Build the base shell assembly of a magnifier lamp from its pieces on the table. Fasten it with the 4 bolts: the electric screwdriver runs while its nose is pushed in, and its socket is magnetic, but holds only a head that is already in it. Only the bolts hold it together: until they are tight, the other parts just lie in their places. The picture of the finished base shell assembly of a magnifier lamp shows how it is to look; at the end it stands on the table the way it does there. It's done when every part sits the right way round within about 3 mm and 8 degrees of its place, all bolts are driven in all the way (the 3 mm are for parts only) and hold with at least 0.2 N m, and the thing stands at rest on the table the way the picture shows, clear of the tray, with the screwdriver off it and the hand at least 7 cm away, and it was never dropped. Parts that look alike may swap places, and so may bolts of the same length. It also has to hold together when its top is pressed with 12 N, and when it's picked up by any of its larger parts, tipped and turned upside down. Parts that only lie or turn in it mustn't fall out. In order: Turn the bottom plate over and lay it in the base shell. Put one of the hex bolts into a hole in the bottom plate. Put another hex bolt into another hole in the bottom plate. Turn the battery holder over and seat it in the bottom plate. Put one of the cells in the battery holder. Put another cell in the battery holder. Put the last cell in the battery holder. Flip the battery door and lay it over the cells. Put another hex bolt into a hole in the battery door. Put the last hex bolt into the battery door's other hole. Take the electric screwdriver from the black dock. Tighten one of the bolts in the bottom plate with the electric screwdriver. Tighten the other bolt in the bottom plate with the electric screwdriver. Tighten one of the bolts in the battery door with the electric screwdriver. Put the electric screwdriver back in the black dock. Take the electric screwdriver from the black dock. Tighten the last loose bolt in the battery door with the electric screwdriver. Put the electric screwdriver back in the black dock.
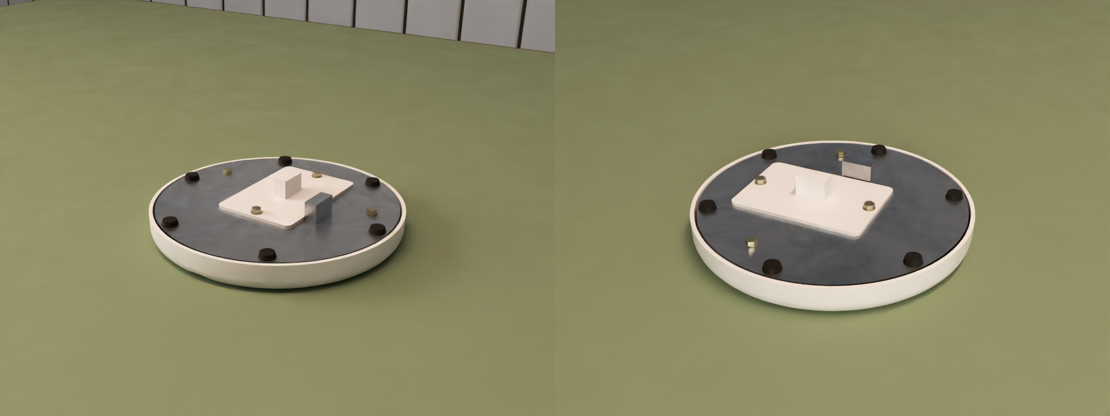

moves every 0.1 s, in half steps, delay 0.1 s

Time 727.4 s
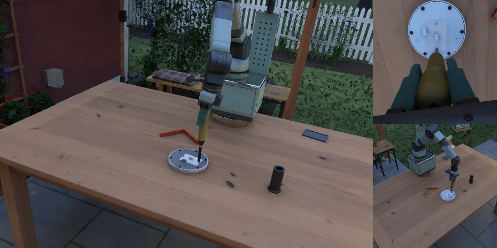C526 R519628516487599505534500594035e532516574

R500502497
R500502497
hold
R500498500
hold
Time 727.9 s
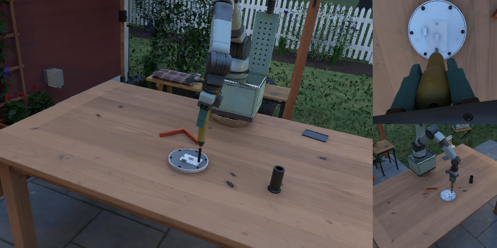C526 R519629515487599505534500594035e532517574

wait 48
R500498503
hold
hold
R500496500
hold
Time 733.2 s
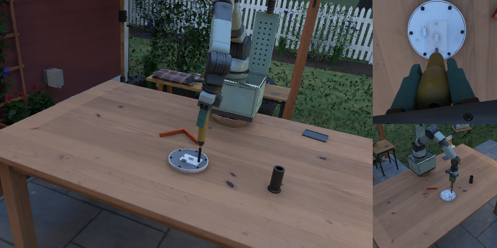C526 R519629516487599505534500594035e532517574

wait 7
R500500500
hold
R500502500
hold
R500502500500504500500
